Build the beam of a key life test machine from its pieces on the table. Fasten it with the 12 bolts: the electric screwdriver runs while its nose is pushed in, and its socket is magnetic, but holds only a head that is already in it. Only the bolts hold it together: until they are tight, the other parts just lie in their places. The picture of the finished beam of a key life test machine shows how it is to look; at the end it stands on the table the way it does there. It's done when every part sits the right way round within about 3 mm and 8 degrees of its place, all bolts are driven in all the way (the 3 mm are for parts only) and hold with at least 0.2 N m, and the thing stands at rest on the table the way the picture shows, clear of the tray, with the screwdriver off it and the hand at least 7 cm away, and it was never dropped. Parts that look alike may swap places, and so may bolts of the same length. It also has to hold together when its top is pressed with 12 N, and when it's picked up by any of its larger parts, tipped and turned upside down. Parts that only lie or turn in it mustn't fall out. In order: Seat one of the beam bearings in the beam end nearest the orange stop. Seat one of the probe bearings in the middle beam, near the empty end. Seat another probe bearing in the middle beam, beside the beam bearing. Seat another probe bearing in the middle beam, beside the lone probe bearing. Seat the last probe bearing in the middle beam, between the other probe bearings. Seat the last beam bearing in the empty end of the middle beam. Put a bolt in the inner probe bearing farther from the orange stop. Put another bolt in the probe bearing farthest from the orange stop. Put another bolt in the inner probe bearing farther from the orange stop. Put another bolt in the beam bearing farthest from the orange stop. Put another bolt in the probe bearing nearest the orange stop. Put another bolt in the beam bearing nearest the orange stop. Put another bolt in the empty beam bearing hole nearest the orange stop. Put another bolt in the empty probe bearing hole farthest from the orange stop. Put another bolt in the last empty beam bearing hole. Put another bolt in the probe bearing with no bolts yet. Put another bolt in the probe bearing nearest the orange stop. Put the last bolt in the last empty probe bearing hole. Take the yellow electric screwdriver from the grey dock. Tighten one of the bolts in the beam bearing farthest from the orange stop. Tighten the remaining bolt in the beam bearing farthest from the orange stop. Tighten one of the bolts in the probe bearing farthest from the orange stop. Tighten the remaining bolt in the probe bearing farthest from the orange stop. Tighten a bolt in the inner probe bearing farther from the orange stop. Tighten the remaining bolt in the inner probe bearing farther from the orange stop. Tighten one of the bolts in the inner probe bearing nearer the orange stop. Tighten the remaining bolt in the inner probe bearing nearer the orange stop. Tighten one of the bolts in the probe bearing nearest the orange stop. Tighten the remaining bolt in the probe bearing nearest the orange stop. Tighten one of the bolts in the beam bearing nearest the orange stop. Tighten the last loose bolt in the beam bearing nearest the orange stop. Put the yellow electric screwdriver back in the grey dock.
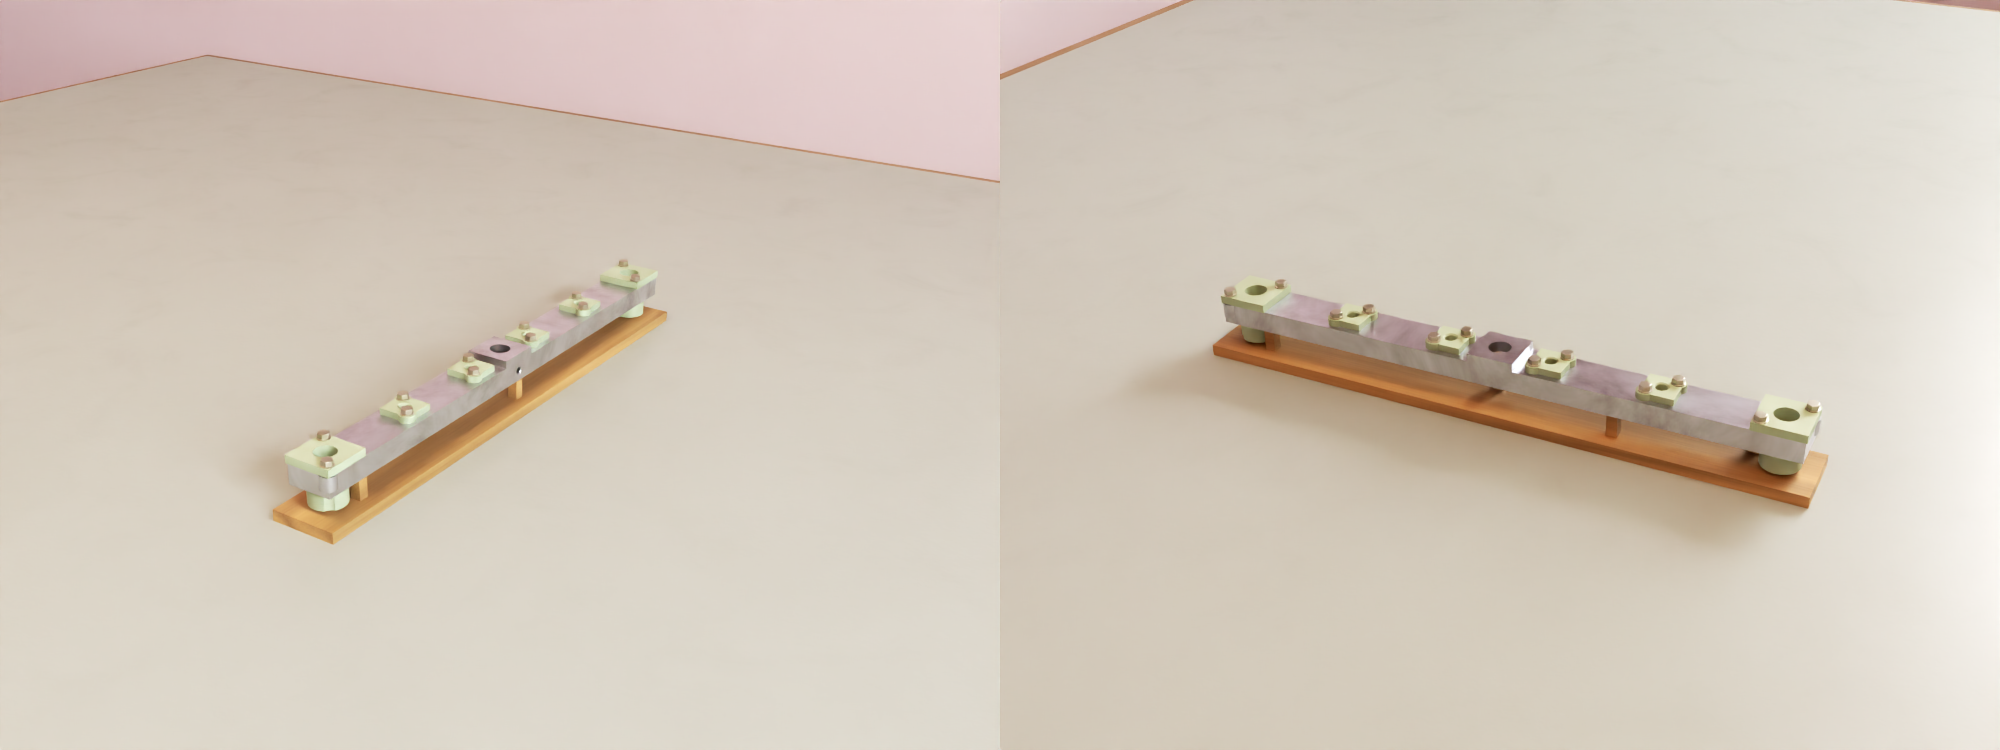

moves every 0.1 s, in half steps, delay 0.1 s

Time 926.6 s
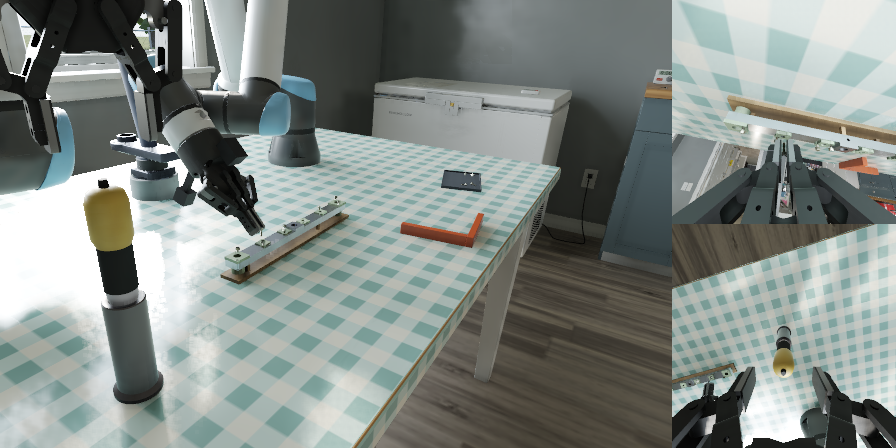C523 R456518337500600501426500433063 L469570416559573465536515592005

hold
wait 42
L498498501499498503500
L496492500499496506500
L490488499498490515500
